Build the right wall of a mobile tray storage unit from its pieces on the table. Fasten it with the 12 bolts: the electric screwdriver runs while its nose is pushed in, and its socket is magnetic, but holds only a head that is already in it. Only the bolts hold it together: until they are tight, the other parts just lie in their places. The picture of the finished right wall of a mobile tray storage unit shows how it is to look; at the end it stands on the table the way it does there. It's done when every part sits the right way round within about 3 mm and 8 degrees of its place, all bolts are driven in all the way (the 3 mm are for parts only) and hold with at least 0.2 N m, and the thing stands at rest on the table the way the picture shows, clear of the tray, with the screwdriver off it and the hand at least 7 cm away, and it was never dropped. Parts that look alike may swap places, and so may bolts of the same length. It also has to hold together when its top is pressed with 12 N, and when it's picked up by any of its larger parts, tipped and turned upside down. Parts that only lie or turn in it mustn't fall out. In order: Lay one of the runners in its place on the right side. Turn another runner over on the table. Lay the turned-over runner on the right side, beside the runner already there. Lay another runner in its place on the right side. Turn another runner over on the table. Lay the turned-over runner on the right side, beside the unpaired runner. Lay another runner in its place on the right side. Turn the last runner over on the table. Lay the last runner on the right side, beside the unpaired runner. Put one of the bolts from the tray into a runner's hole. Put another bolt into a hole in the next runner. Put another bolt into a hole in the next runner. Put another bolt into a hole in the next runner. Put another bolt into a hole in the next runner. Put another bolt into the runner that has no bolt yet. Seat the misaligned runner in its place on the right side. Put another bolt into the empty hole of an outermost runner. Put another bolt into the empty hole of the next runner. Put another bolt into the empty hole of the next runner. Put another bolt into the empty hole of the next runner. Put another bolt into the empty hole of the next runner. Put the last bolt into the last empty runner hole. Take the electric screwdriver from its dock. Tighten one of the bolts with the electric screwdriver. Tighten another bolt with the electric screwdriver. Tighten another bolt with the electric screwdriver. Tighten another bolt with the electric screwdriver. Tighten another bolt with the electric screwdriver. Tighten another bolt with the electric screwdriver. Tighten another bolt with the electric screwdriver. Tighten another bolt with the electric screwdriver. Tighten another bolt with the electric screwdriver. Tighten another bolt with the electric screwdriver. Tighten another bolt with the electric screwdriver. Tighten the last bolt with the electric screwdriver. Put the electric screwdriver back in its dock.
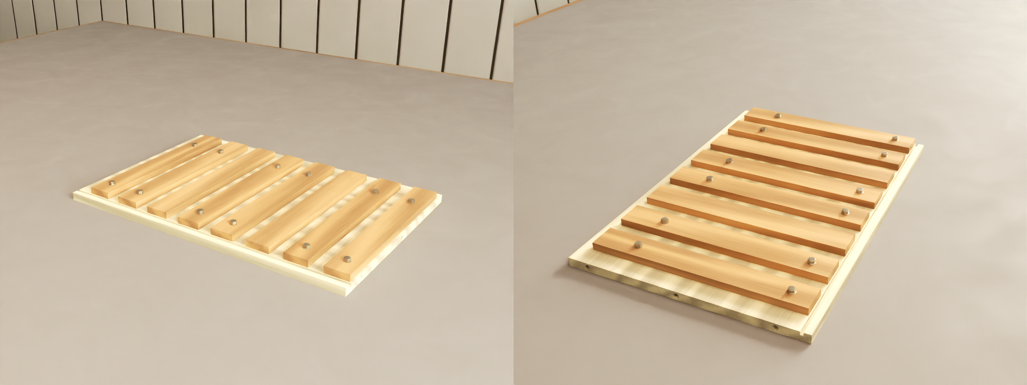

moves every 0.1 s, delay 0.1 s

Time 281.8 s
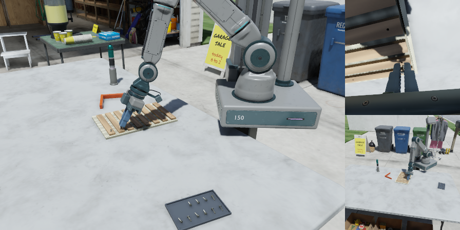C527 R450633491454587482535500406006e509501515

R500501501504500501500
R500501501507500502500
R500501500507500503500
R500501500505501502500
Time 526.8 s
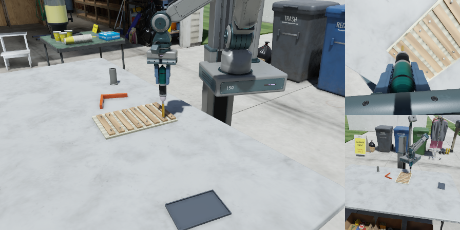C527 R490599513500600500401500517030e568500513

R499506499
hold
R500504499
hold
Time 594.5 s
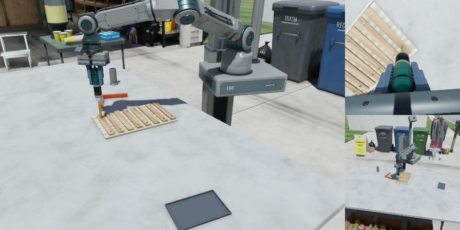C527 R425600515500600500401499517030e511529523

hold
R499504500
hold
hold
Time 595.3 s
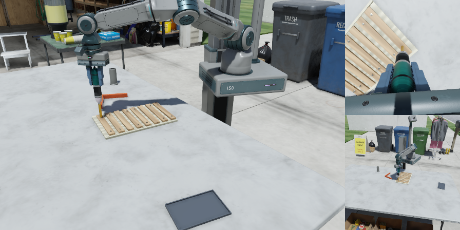C527 R424600515500600500401500517030e511529523

hold
hold
hold
R500505500
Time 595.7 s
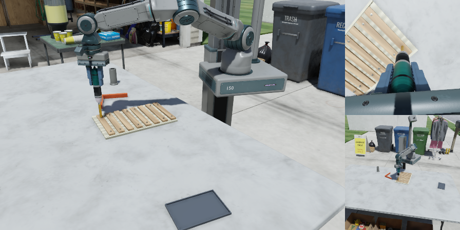C527 R424600515500600500401500517030e511530523

hold
hold
hold
hold
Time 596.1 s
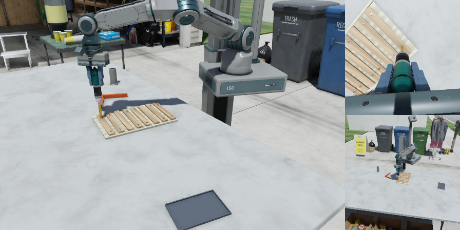C527 R425601515500600500401500517030e511530523

hold
hold
hold
hold
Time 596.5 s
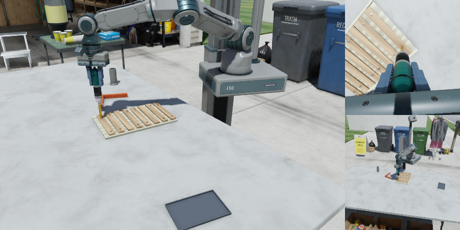C527 R425601515500600500401500517030e511530523

hold
hold
hold
hold
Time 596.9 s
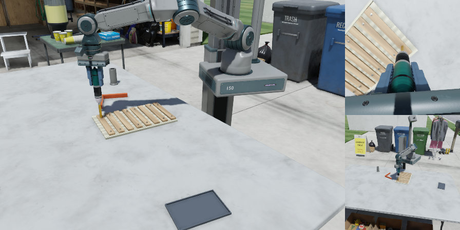C527 R424601515500600500401500517030e511530523

R500504500
hold
hold
R500504500
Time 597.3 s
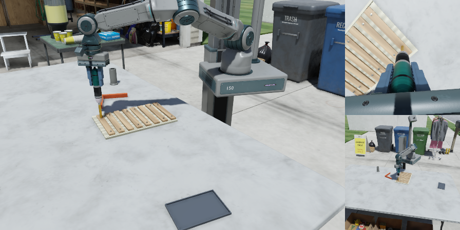C527 R425601515500600500401500517030e511530523

hold
hold
R500504500
hold
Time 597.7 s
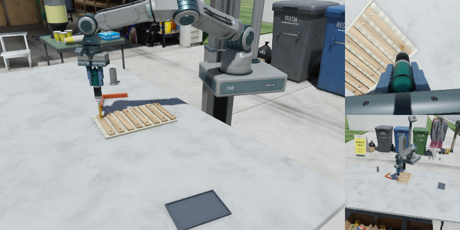C527 R425601515500600500401500517030e511530523

hold
R500504500
hold
hold
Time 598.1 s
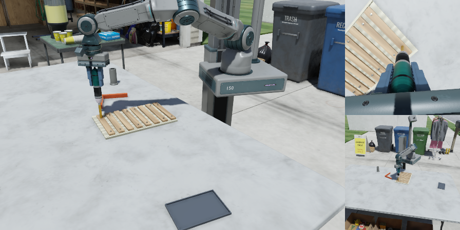C527 R425601515500600500401500517030e511530523

hold
hold
hold
hold
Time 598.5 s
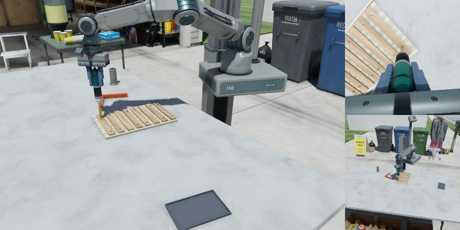C527 R425601515500600500401500516030e511530523

hold
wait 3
R501504500
R505504503497500503500
R509503507495500507500e520481490
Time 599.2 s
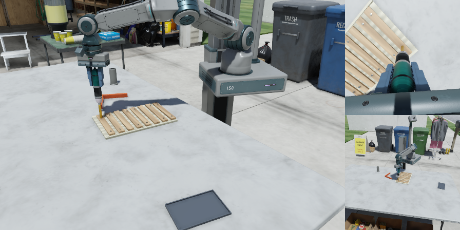C527 R425601515498600499401498517030e513528522

R513503509492501510500
R513505509492501510500
R514506510491501510500
R514506510491500510500
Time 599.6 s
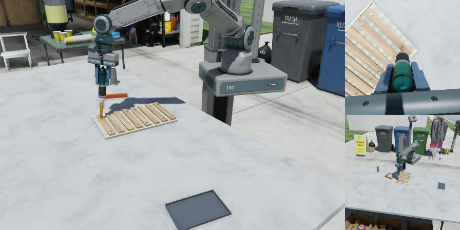C527 R430602519483598487403485519030e523516520

R515507511491500511500
R514508511492499510500
R512507510493499508500
R509507508495500506500
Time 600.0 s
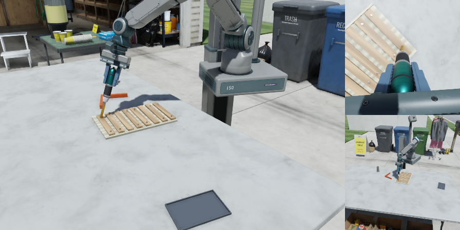C527 R436604524467591474406472521030e529504527

R507506506497500503500
R505503504499500501500
R504500503
R504497502
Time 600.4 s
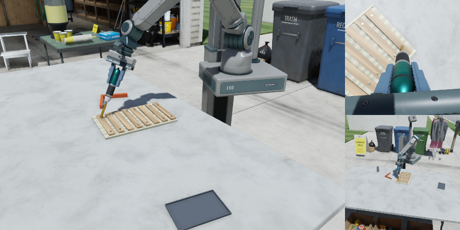C527 R438604526463588471408469522030e530501530

R502493501502500497500
R498489498503500496500
R493487494507501490500
R488486490512501485500
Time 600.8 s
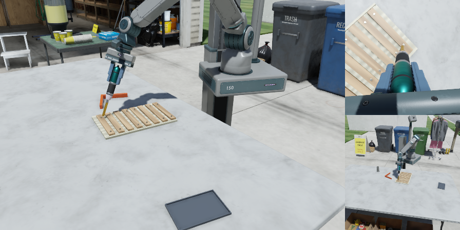C527 R438601525471593476405476521030e530503527

R484487488515500482500
R483488487515499482500
R486493491512499486500
R491500493508500491500
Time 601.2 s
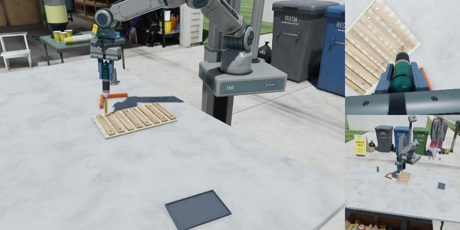C527 R431596520495600497402496517030e520518521

R496501496504500495500
hold
hold
hold
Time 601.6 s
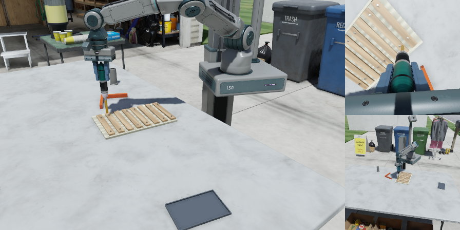C527 R430597519500600500401500517030e517522522

hold
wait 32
R502500500
R505500500
R507501500
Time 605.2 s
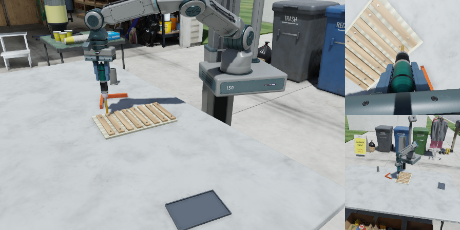C527 R431597519500600500401500517030e517522521

R506501500
R504501500
R502502500
R501503500
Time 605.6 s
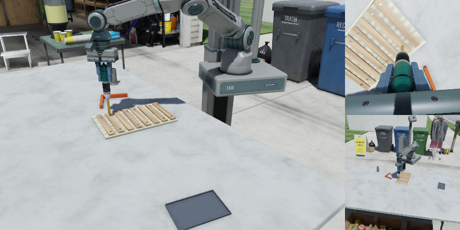C527 R433598519500600500401500517030e519521520

R500505501
R500506501
R500506500
R500507500
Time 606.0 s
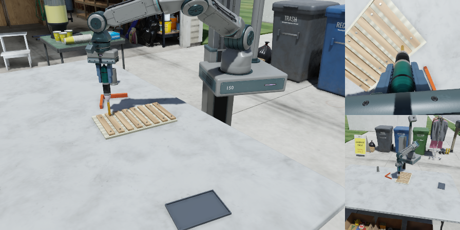C527 R433600519500600500401500517030e518521520

hold
hold
hold
hold
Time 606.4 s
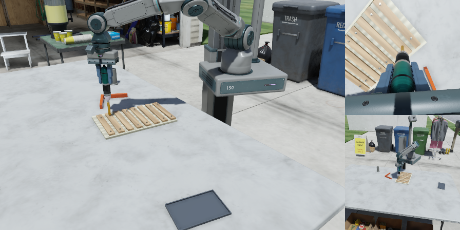C527 R433600519500600500401500517030e518522520

hold
R500505500
hold
hold
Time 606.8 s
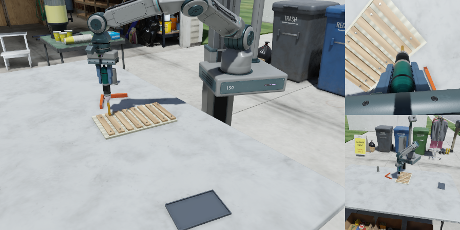C527 R433600519500600500401500517030e518522520

hold
hold
hold
hold
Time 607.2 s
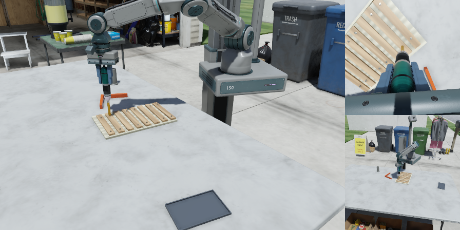C527 R433600519500600500401500517030e518522520

hold
hold
hold
hold
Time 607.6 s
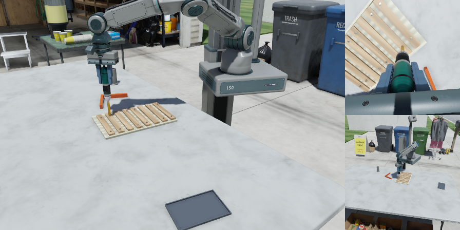C527 R433600519500600500401500517030e518522520

hold
hold
hold
hold
